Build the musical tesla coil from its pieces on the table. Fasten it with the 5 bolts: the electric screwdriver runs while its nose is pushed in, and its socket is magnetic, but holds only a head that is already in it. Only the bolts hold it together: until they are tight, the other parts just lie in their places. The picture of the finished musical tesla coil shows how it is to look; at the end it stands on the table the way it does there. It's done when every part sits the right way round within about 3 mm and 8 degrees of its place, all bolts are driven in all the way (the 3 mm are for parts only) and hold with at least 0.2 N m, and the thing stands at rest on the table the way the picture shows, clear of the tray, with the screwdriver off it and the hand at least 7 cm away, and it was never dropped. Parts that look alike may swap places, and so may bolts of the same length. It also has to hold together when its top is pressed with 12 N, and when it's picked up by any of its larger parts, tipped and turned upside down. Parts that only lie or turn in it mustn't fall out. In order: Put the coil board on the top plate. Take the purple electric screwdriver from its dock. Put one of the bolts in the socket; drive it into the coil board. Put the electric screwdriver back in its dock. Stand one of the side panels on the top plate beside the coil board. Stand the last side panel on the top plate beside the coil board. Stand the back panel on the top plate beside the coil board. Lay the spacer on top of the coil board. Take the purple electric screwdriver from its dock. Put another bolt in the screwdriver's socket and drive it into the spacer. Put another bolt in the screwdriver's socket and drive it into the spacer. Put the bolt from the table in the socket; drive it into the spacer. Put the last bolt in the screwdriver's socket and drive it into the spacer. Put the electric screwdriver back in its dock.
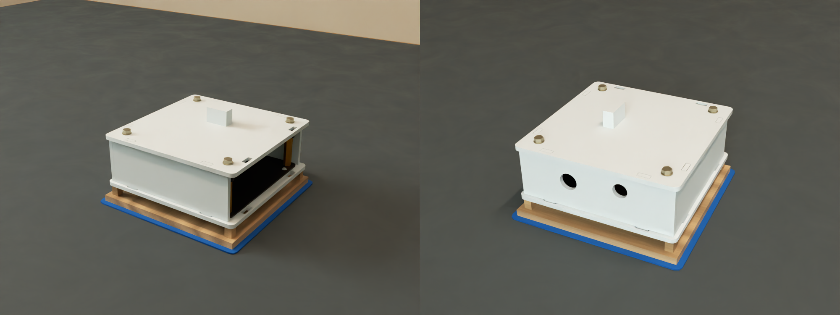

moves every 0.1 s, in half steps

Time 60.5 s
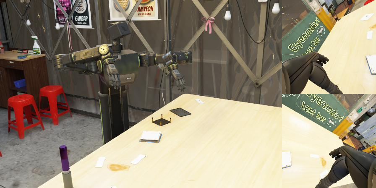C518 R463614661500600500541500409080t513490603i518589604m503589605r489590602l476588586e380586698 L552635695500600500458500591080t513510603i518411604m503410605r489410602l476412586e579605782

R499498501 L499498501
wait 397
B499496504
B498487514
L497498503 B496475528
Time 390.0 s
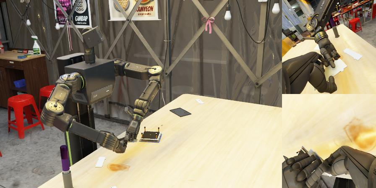C518 R473681617523497597510599501000t513532605i520545606m505544606r492534555l482533550e393622581 L477681619475597508527498596018t513481591i514439591m505463558r492466552l482466546e522613703

Rr500500498l501500498
Rr500500497
Rl500500498
Rr500500498l500500498
Rr500501498 Lt500498499
Rl500501498
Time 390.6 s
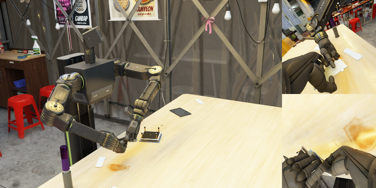C518 R473681617523497597510599501000t513533605i521545606m505545605r492534552l482533547e393622581 L477681619475597508527498596017t513481591i514439591m505463558r492466552l482466546e522613703

hold
Rr500501499
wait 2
Lt500499500i500501500
Rm500499500 Lt500499500
Lt500501500i500499500
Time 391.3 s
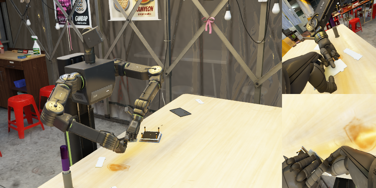C518 R473681617523497597510599501000t513533605i521545606m505545605r492535550l482534546e393622581 L477681619475597508527498596017t513481590i514439591m505463558r492466552l482466546e522613703

Lt500502500i500498500
Rm500498499 Lt500503500i500497500
Rt501505498 Lt499504500i499497500
Lt499507500i499494500m500500501r500500501l500500501
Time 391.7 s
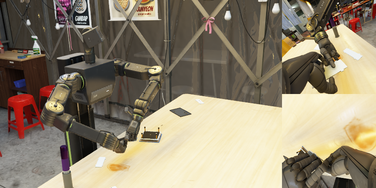C518 R473681617523497597510599501000t513533604i520544606m505545605r492535550l482534546e393622581 L477681619475597508527498596022t513484590i513436591m505463558r492466552l482466546e522613703

Li499496500m500500503r500500502
hold
Li500499500m500500503r500500502l500500501
Ll500500501
Lt500501500r500500502l500501502
Lm500500501
Ri499497499
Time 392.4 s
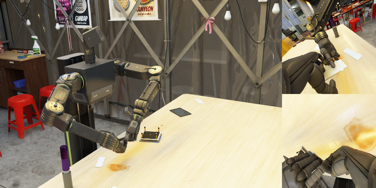C518 R473681617523497597510599501000t513533604i520544606m505545605r492535550l482534546e393622581 L477681619475597508527498596030t512490591i513432591m505463562r492466555l482467549e522613703

hold
hold
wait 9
R499498501 L497496503
R497498497 L497492503
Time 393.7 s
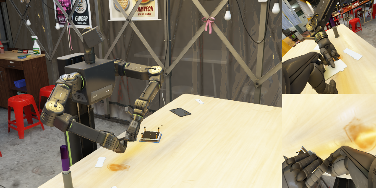C518 R473681617523497597510599501000t513533604i520544606m505545605r492535550l482534546e393622581 L477681619475597508527498596030t512490591i513432591m505463562r492466555l482467549e522613703

R496498490 L500486503
R495498483 L500476503
R495498477497500500500 L503464503
R502498473494498497500 L503454503
